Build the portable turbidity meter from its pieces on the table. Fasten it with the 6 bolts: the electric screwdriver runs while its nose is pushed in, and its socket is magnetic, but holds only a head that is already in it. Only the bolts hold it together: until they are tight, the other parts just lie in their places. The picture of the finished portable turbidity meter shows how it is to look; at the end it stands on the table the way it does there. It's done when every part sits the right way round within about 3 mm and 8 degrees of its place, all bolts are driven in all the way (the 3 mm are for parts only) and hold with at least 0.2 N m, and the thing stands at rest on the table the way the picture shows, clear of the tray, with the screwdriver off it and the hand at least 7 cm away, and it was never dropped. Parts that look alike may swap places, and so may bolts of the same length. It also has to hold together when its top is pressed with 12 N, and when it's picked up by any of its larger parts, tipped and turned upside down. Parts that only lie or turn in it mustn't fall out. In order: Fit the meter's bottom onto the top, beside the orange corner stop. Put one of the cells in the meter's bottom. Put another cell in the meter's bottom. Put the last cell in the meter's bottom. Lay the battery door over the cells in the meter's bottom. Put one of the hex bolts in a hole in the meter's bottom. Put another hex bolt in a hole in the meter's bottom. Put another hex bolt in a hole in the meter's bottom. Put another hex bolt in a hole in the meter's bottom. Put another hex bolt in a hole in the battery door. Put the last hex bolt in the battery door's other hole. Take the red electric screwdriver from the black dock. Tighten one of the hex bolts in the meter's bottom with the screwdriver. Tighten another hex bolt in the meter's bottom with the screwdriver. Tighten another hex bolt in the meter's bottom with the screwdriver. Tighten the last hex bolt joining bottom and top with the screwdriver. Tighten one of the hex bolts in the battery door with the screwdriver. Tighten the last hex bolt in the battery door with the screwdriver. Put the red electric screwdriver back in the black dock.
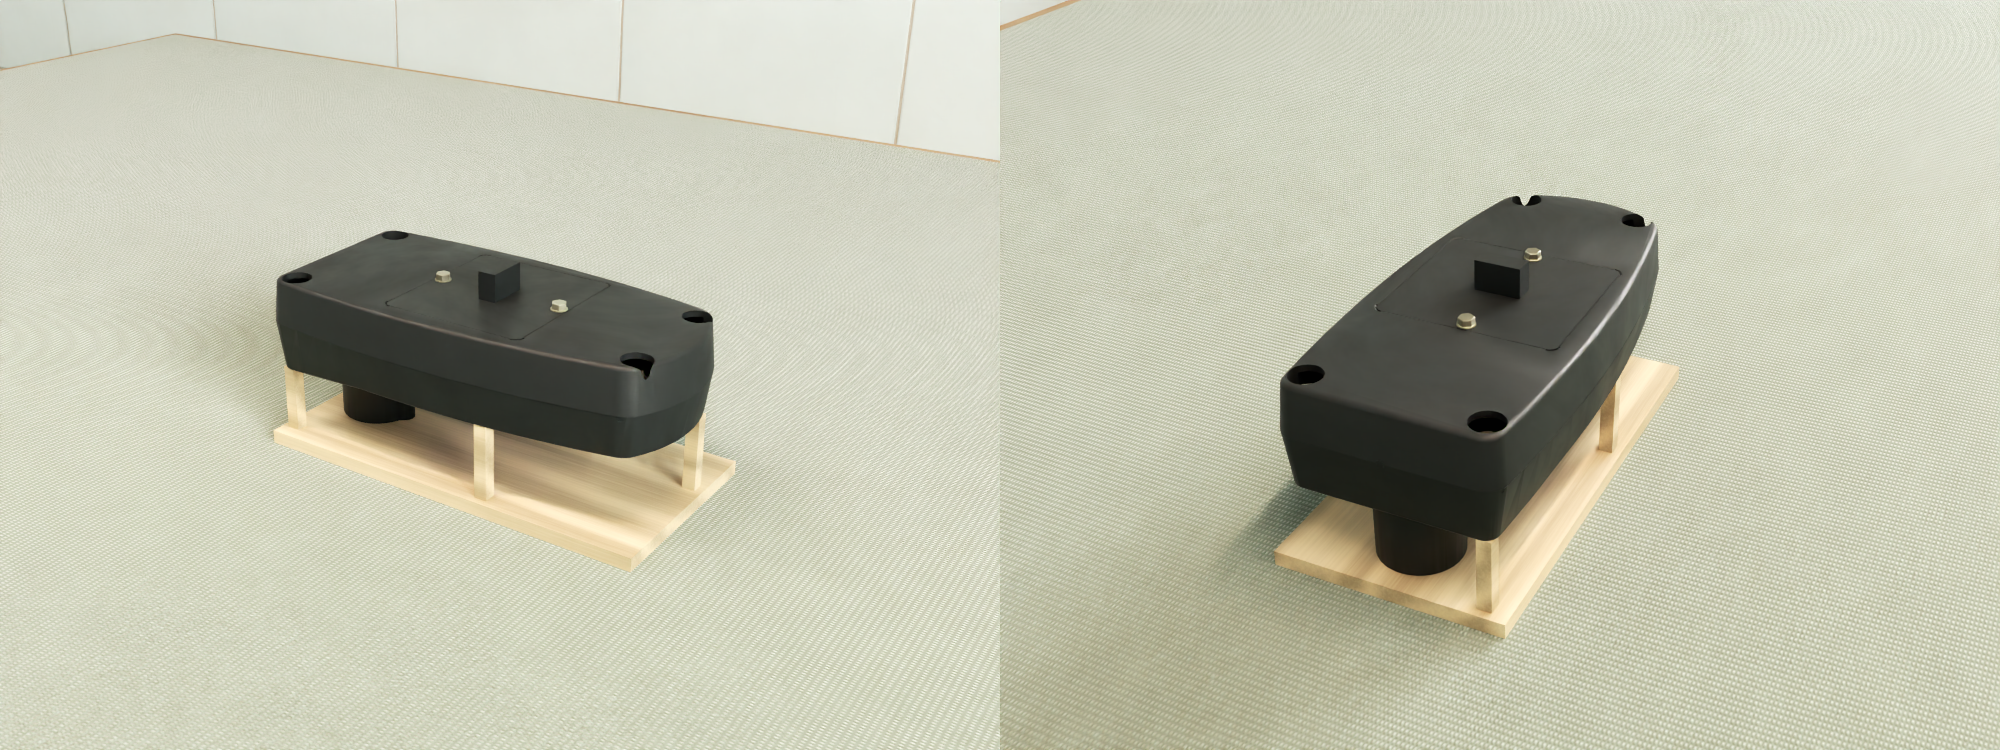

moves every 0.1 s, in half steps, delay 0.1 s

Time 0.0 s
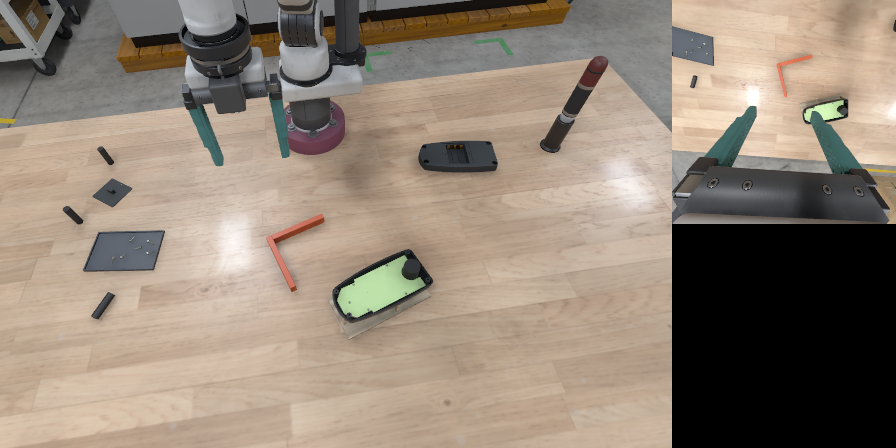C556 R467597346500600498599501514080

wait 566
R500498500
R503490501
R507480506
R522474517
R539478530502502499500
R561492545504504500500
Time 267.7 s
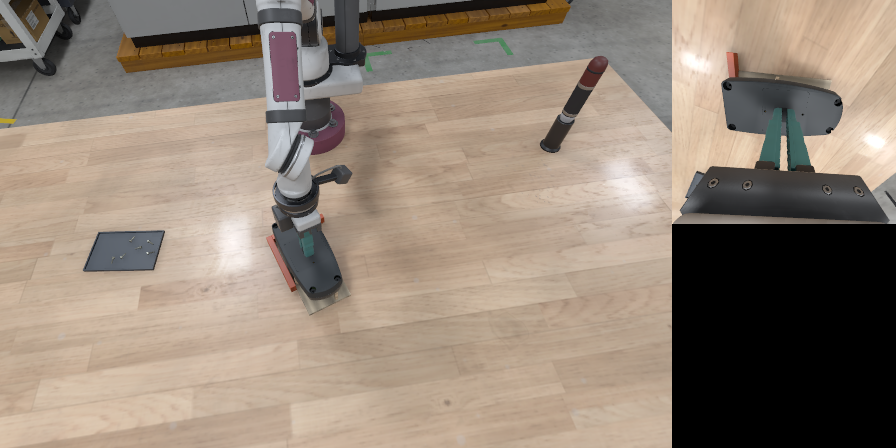C556 R481656343499600500544500410015

R500502500500498500500
hold
hold
hold
hold
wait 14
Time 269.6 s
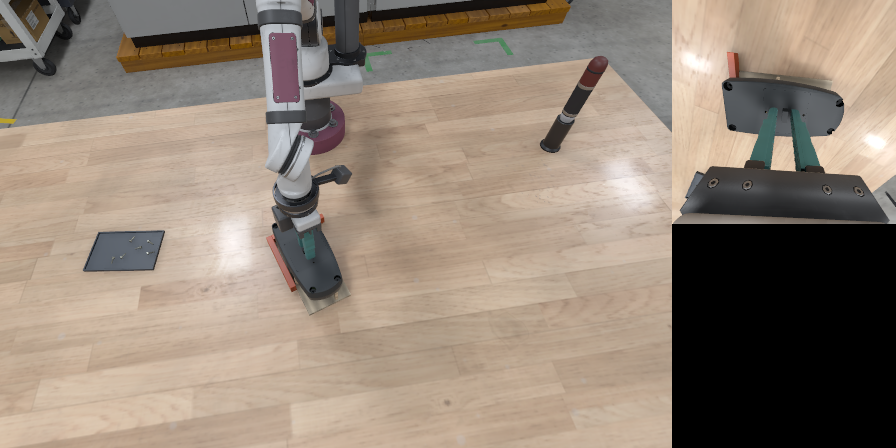C556 R480656343499600500545500411020

hold
hold
hold
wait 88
R500500500
R498492501500502500500
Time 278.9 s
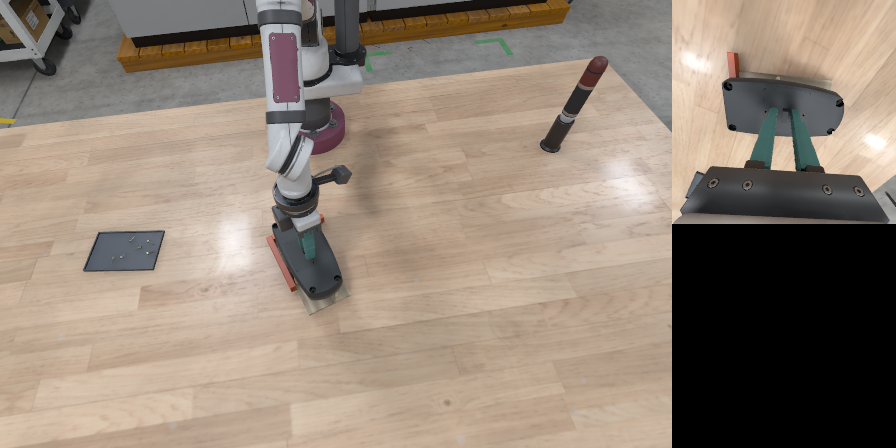C556 R480656343499600500545501411020

R494482502500504500500
R480470504500514500500
R462462506500528500500
R435466510500544500500
R411478515501558502491
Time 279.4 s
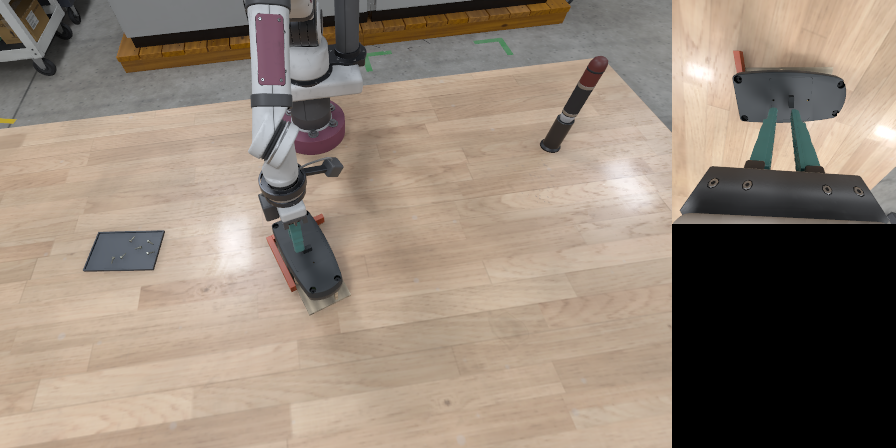C556 R473649344499600500527500404020

R397490517501566502500
R395498517501570502500
R396502519501570502500
R396504519501572502500
R396508519501572502500
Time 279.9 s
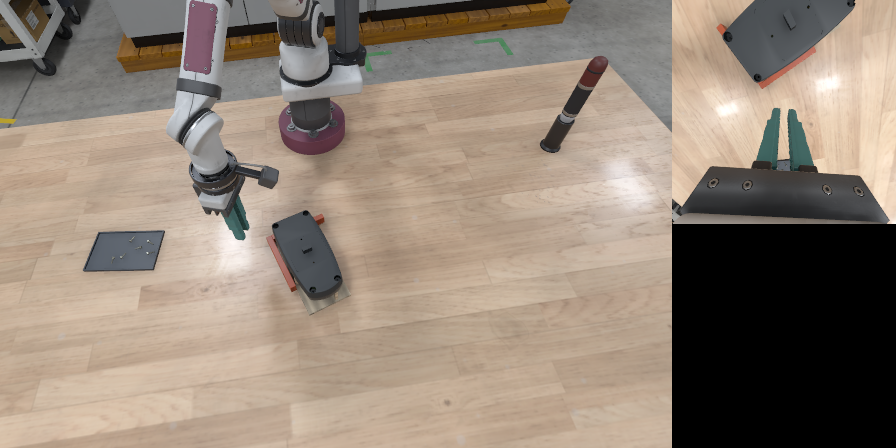C556 R446648349500600501466501406011

R395512517501570502500
R395516517501570502500
R397516517501570504500
R396518519501570504500
R396522519499570503500
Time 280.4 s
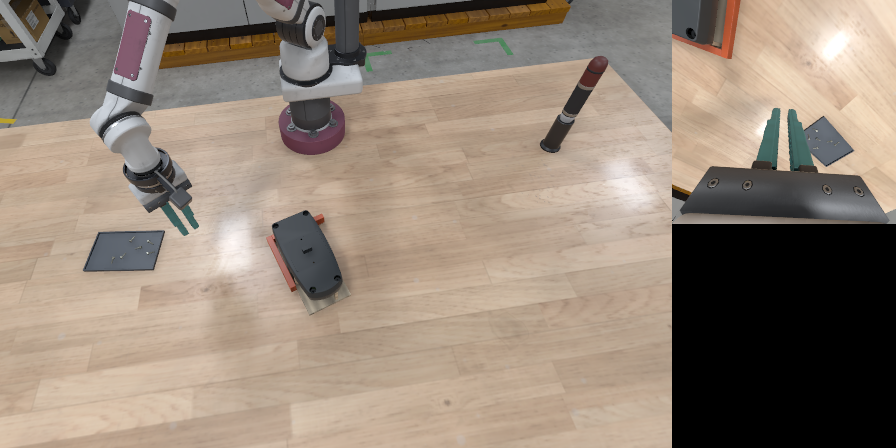C556 R419651353501600502417502444011

R395524517499570503500
R397524517501570504500
R399526516501570504500
R401530515500570504500
R411538513499562503500
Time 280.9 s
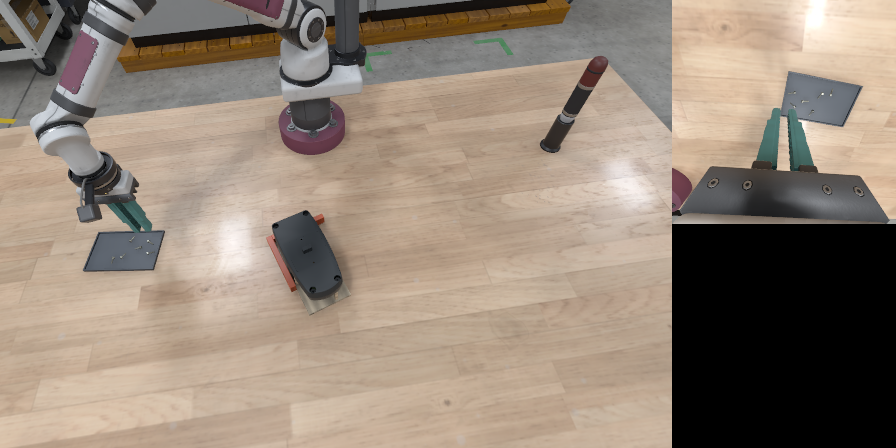C556 R393658357502600501400501503011

R425542510499552503500
R448540505501534502500
R473532502501520504500
R489520500
R496508500499502503500
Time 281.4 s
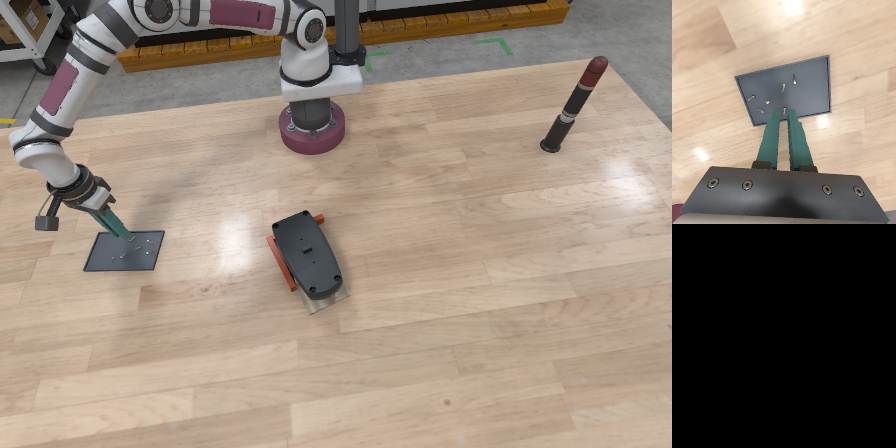C556 R382666358501600502405501531011

hold
hold
hold
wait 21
R500508500
R500518500
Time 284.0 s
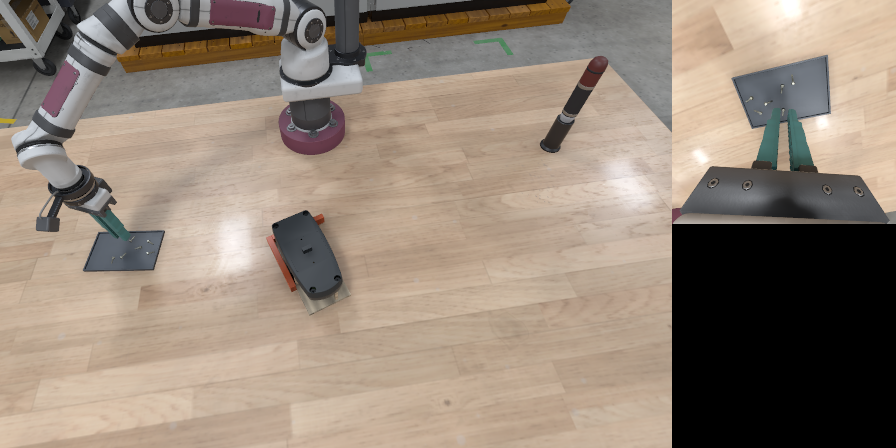C556 R382667358501600501405500531011

R501526497
R501532497
R500528500
R500520500
R498510501
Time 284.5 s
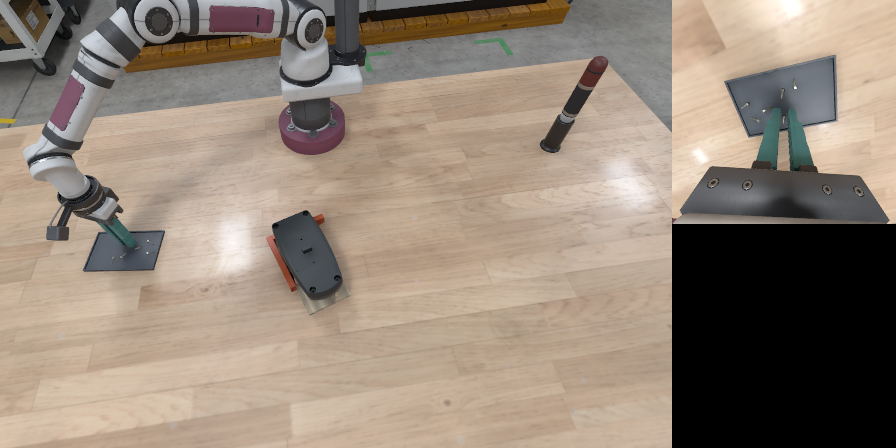C556 R382674358501600501405500531011

hold
R500500500
R500500500500500500489
hold
R500500500
hold
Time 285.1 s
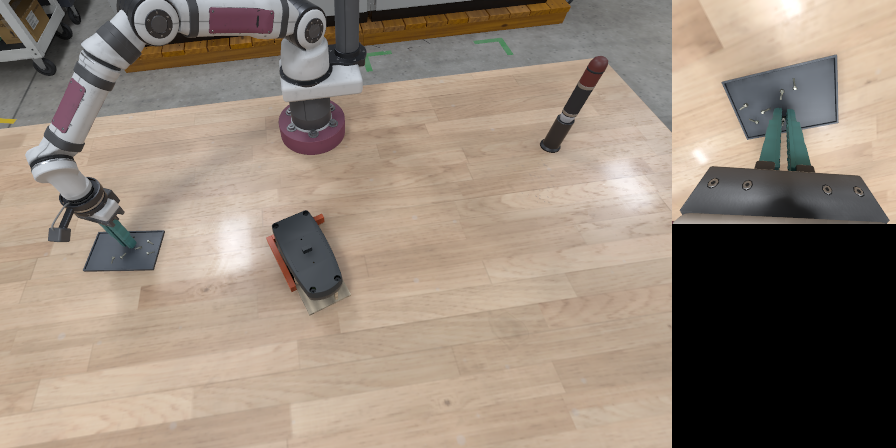C556 R382674358501600501405500531006

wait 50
R500498500
R502488499
R506476500499498498500
R520462501500488489500
R537454503498478479500
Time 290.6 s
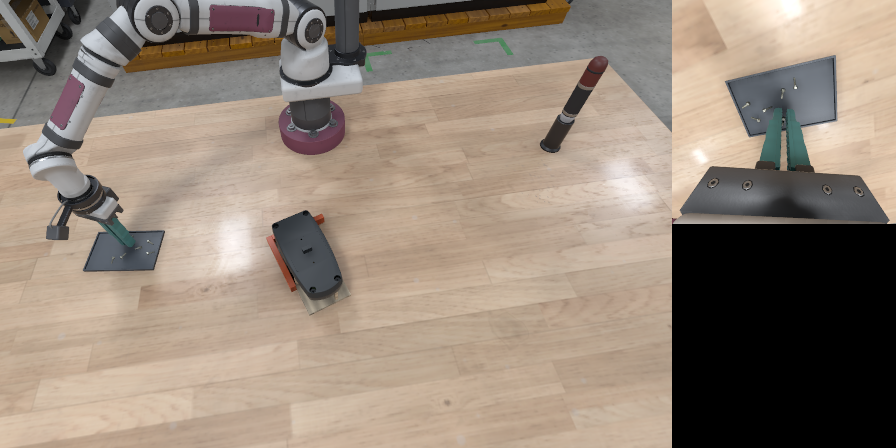C556 R383671358502600501404501529006

R560452500495466465500
R580456501491456454500
R591460501485452450500
R594462500478452449500
R597466496471454449500
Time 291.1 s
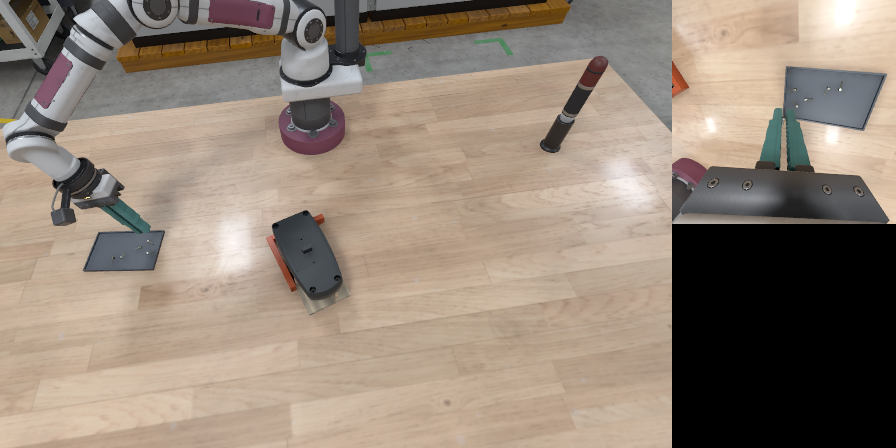C556 R401659359533594499406533494006

R599466496465458449500
R601466495458462452500
R601464495450468455500
R603466494445474457500
R603466494440478461500
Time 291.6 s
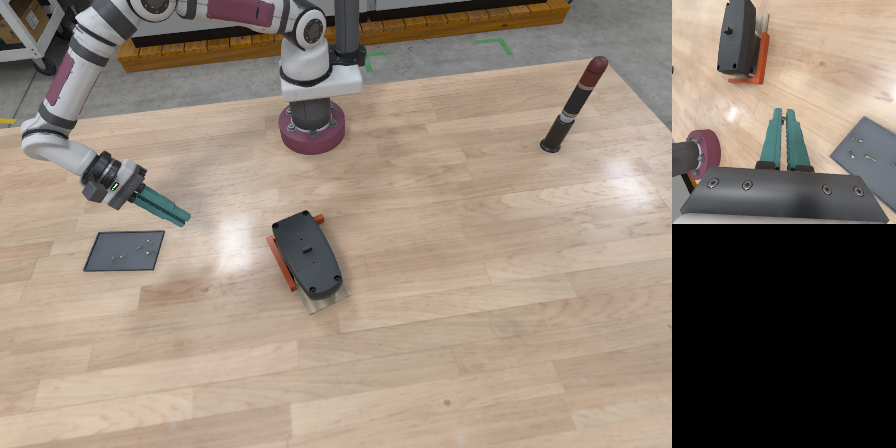C556 R426650358569571487434555449006

R601468495436484467500
R599470496433492472500
R599476496431500477500
R597484495430506485500
R584500495437510492500
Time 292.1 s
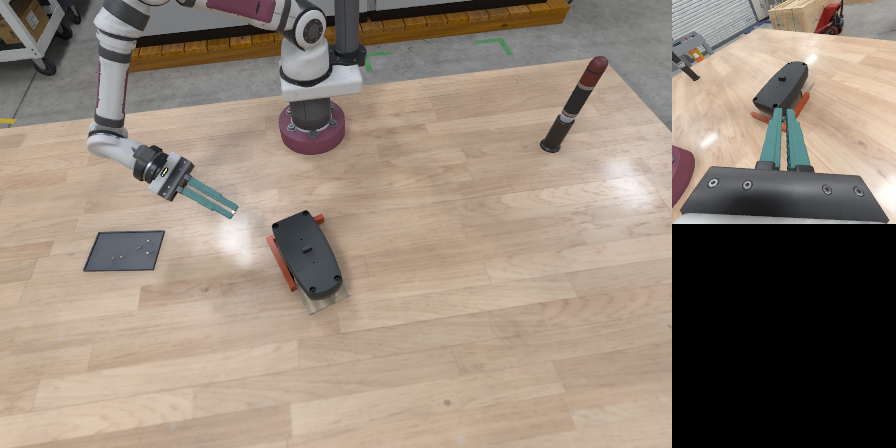C556 R453643357584537462450528418006

R569512495449512496500
R546520497467508498500
R525522499480506499500
R510514498
R502506499
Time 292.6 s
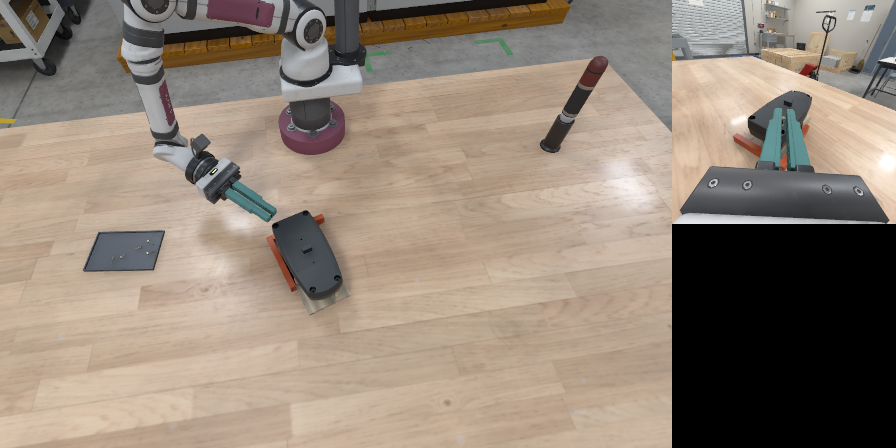C556 R466647356582519446444501417006

hold
hold
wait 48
R502508499
R502520499
R500524500
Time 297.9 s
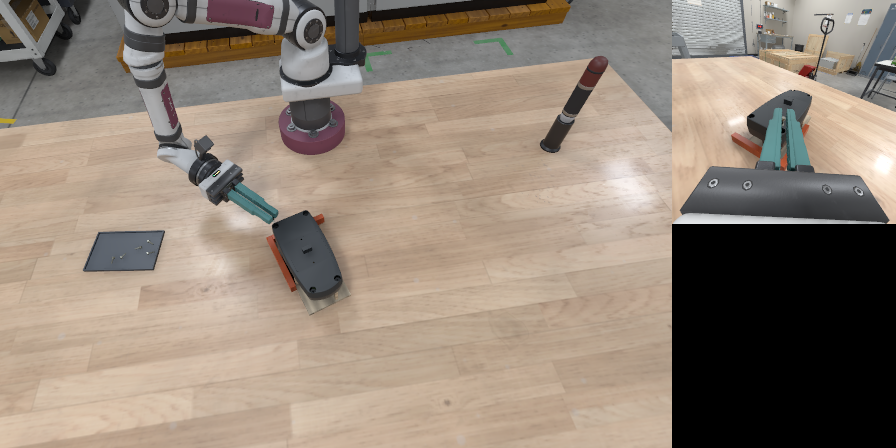C556 R466648356582519446444501417006

R500520500
R500514500
R502508499
hold
R503502501
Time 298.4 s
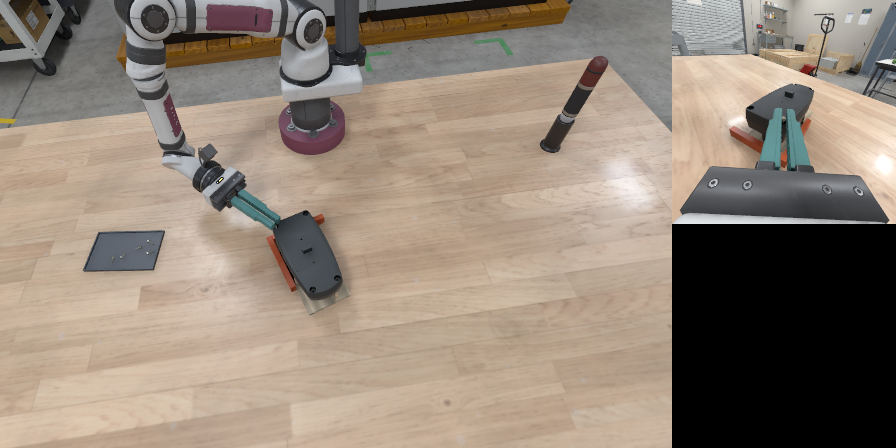C556 R466652356582519446444501417006

R501502502
R499502503
R496500501
hold
R497502499
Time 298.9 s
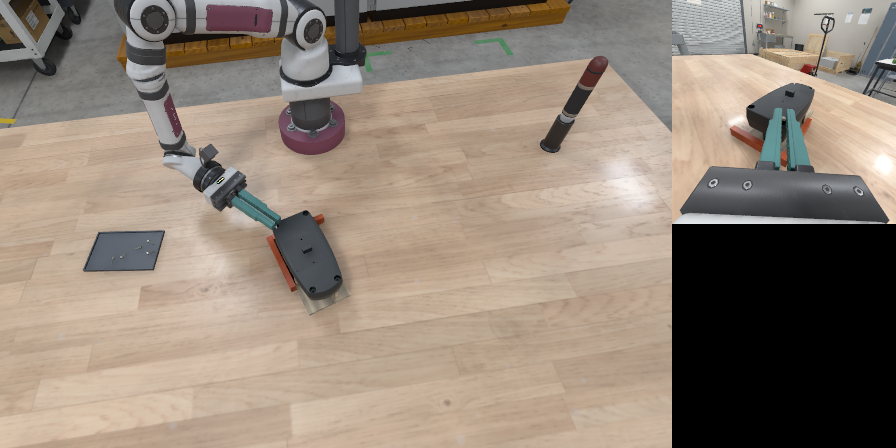C556 R466653356582519445444501417006

R499502498
R501502497
R503502497
R502500499
R501500502
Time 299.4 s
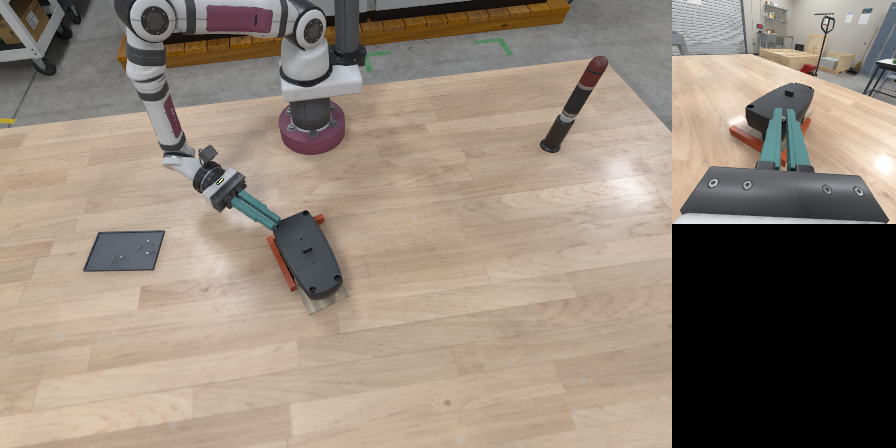C556 R466653356582519446444501417006

hold
R500502500
hold
hold
hold
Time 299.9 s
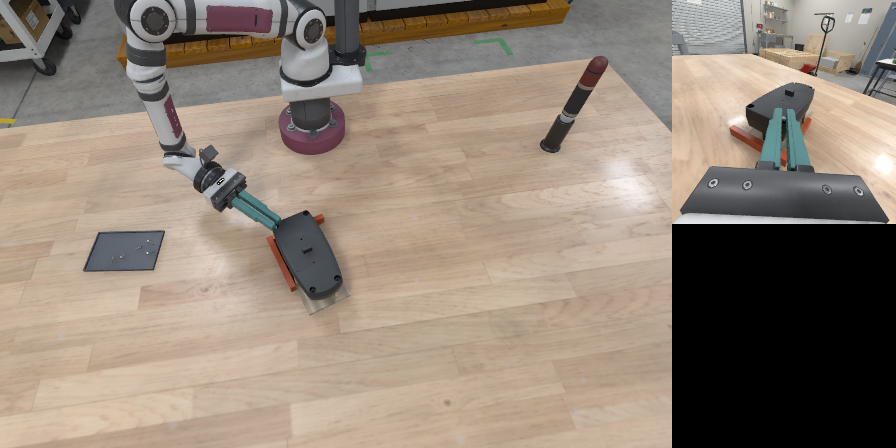C556 R466653356582519446444501417006

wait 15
R500500500500500500514
R500500500500500500508
hold
hold
hold
hold
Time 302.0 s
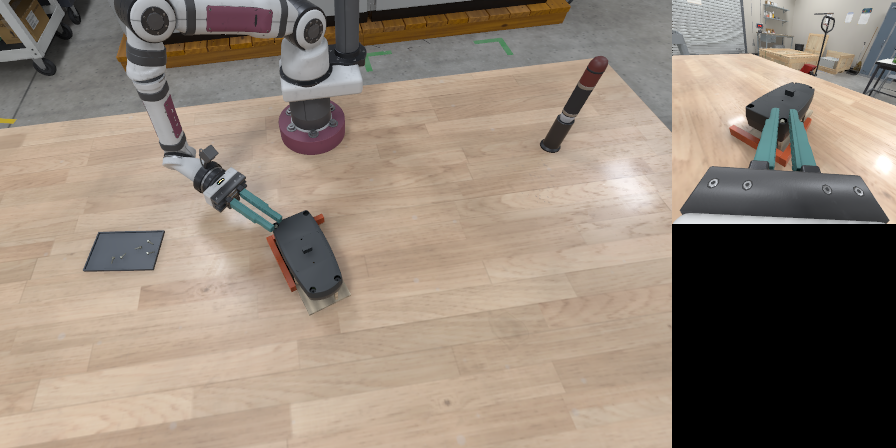C556 R466653356582519446444501417014

hold
hold
hold
hold
hold
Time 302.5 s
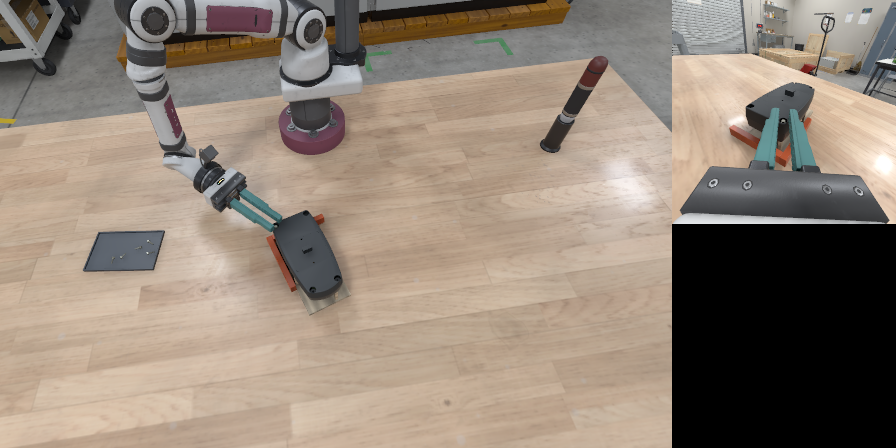C556 R466653356582519446444501417014

hold
hold
hold
hold
hold
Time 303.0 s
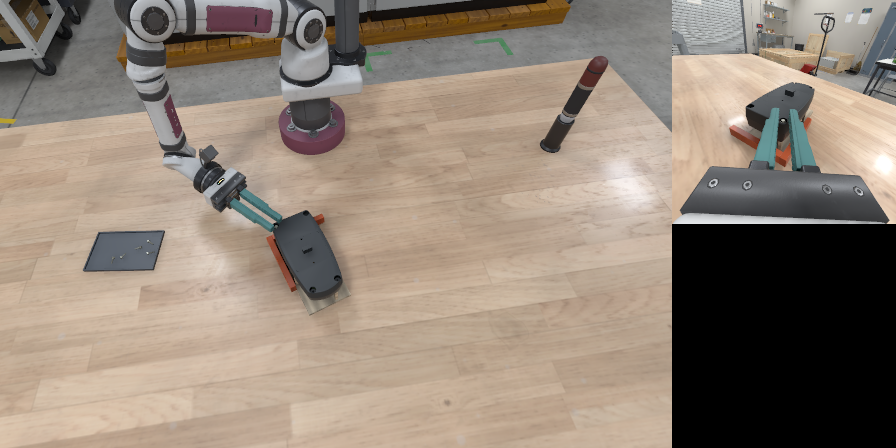C556 R466653356582519446444501417014

hold
hold
hold
hold
hold
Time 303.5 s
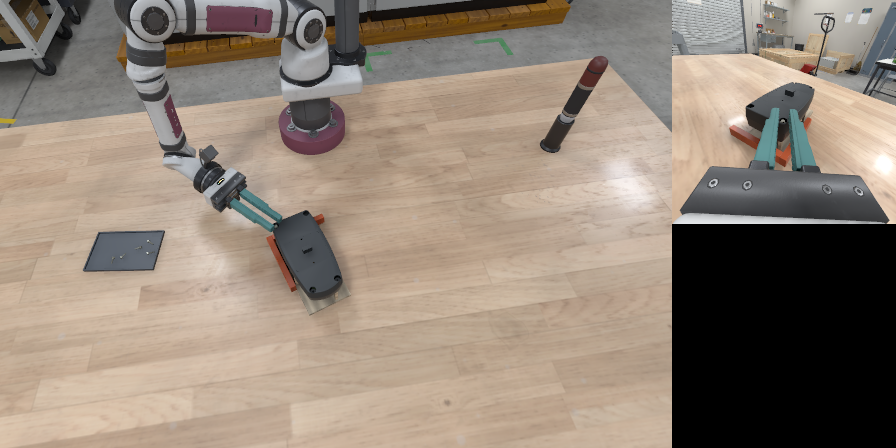C556 R466653356582519446444501417014

hold
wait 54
R497492499497498503500
R494484500494494507500
R484480502487486516500
R474478504478478526500
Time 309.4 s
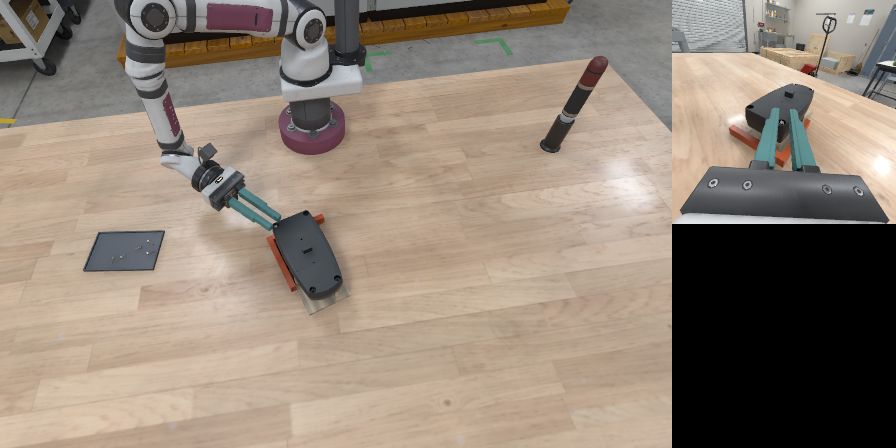C556 R465651356583520447447497415014

R464484506469470536500
R455492507465464542495
R451498506462460545500
R448500505460458546500
R446504506461458543500
